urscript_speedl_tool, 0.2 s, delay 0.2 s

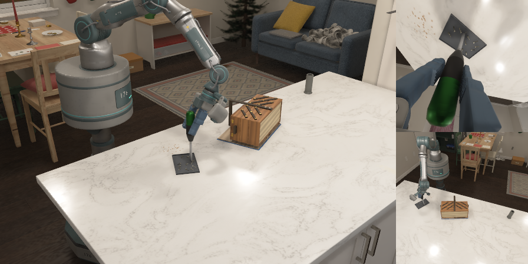R -32 762 1439, -44 86 -26, 52 0 -86, 36. Base. Camera 1674, -1 47 88, 100 1 0

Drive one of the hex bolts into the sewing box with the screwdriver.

speedl(in_tool([-0.002, 0.000, 0.000, -0.14, 0.01, -0.23]), a=5)
rq_move(255)
set_base([0.000, 0.000, 0.00])
